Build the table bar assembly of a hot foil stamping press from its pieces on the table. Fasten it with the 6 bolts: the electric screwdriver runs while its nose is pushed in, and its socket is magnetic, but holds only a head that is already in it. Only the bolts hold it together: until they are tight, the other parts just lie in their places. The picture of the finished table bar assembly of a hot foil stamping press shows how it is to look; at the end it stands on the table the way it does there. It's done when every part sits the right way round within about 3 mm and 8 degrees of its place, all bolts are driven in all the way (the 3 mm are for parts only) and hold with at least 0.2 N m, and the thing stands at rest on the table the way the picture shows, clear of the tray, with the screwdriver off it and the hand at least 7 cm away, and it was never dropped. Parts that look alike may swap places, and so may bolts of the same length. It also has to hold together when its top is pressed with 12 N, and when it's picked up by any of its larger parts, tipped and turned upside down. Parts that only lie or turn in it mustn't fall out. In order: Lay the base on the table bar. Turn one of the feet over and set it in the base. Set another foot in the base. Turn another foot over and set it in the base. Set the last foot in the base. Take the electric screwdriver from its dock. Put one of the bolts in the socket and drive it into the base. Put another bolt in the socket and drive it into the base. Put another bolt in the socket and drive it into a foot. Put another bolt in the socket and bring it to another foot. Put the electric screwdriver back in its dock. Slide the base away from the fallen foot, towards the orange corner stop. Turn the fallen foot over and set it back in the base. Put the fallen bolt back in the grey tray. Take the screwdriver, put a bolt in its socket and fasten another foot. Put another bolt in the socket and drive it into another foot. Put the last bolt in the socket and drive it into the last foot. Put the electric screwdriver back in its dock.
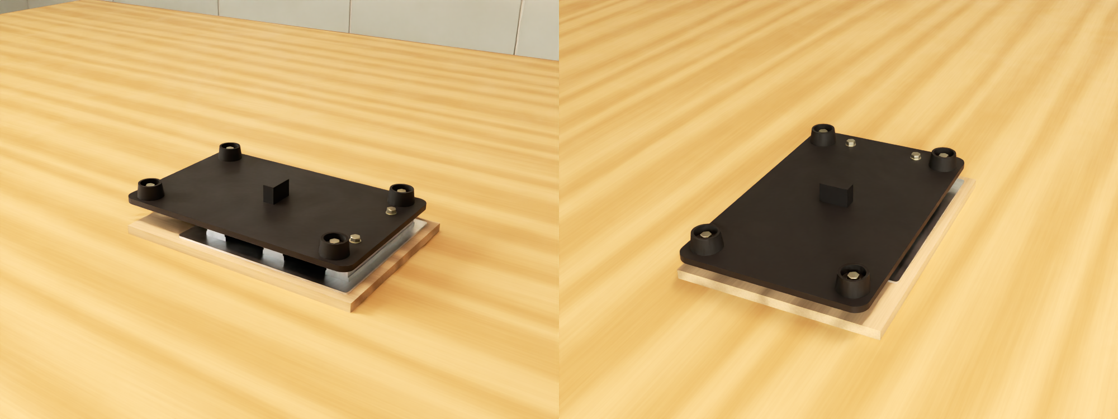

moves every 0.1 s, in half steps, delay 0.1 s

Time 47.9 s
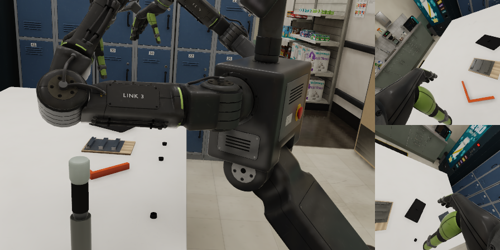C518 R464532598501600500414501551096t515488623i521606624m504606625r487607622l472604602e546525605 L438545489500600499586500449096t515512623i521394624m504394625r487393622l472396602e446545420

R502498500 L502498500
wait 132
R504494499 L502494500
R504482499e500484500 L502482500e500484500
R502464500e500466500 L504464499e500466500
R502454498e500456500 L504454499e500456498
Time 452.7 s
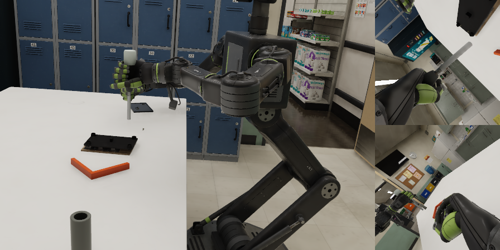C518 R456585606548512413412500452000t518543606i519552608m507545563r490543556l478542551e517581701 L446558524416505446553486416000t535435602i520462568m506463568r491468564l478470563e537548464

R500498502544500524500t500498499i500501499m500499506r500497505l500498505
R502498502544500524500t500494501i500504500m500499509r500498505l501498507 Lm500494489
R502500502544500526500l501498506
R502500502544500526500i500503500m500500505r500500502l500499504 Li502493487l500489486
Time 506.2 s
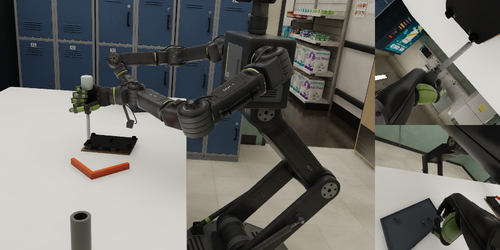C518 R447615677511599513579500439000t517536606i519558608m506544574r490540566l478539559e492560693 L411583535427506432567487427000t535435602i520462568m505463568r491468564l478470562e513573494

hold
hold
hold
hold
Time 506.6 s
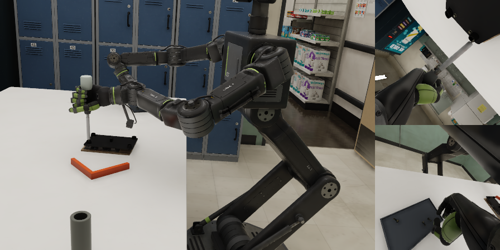C518 R447615677511599513579500439000t517536606i519558608m506544574r490540566l478539559e492560693 L411583535427506432567487427000t535435602i520462568m506463568r491468564l478470562e513573494

Li501492488m500494489
hold
L502492498
L502488498t499496498
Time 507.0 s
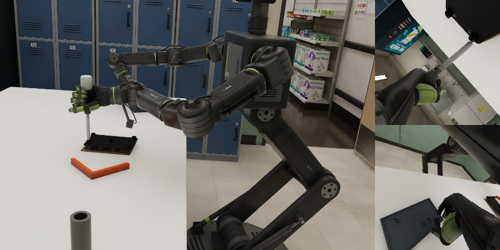C518 R447615677511599513579500439000t517536606i519558608m506544574r490540566l478539559e492560693 L411583535427506432567487427000t535435602i520462568m506463568r491468564l478470562e513573494

L502484500
L504484501500500500500
L504488499
L502492500
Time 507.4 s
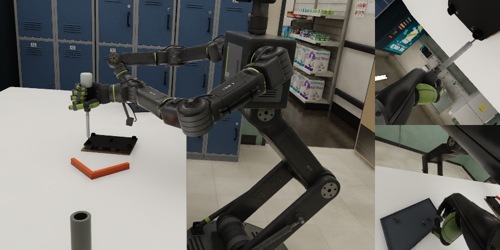C518 R447615677511599513579500439000t517536606i519558608m506544574r490540566l478539559e492560693 L411580535427505432567487427000t535435602i520462568m506463568r491468564l478470562e513572494

hold
hold
Lt499497497
hold
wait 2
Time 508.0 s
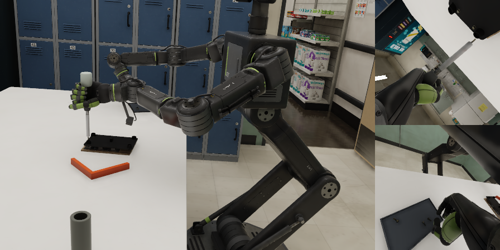C518 R447615677511599513579500439000t517536606i519558608m506544574r490540566l478539559e492560693 L411580535427505432567487427000t535434601i520462568m506463568r491468564l478470562e513572494

hold
Lm499494489
hold
hold
Lt499497499
Lm500494489
Li501493487
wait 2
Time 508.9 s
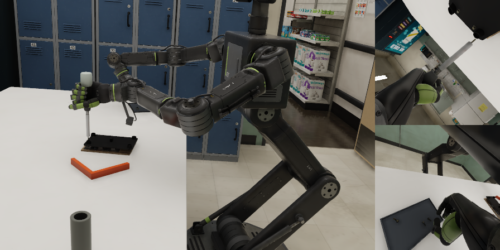C518 R447615677511599513579500439000t517536606i519558608m506544574r490540566l478539559e492560693 L411580535427505432567487427000t535435602i520462568m505463568r491468564l478470562e513572494

L502502500
L502506500m501494489l500489486
L502508502
L503506504
L503504504
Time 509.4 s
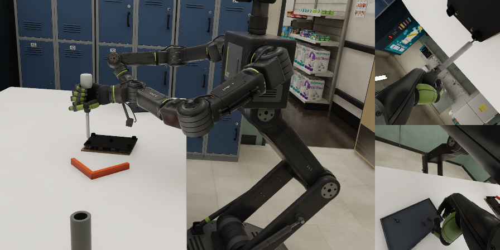C518 R447615677511599513579500439000t517536606i519558608m506544574r490540566l478539559e492560693 L411582536427505432567487427000t535435602i520462568m506463568r491468564l479470562e513573494

L502504500
L502504498
Lm500494489
L504500499l499489486
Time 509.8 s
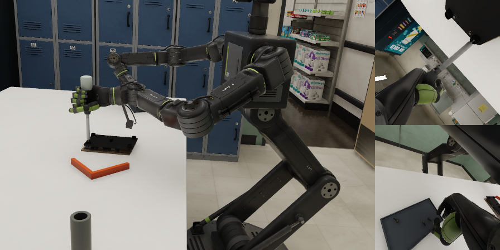C518 R447615677511599513579500439000t517536606i519558608m506544574r490540566l478539559e492560693 L411583536427505432567487427000t535435602i520462568m506463568r491468564l479470562e513574495

L504498499
hold
hold
hold
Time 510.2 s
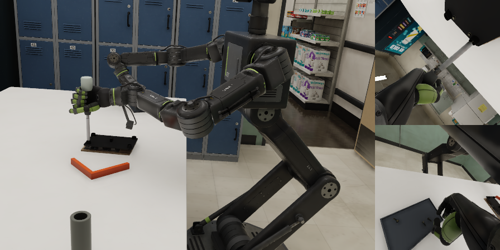C518 R447615677511599513579500439000t517536606i519558608m506544574r490540566l478539559e492560693 L411584536427505432567487427000t535434601i520462568m506463568r491468564l478470562e513574495

Lt499497497l499489487
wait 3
L500496498
L498498498t499497499
hold
L502498498
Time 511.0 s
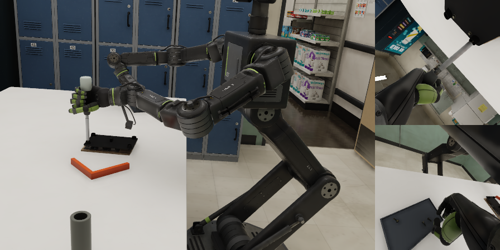C518 R447615677511599513579500439000t517536606i519558608m506544574r490540566l478539559e492560693 L410584536427505432567487427000t535435601i520462568m506463568r491468564l478470562e513574495

L504500497
L505500495t499497498
L506500497m499494489
L506500499
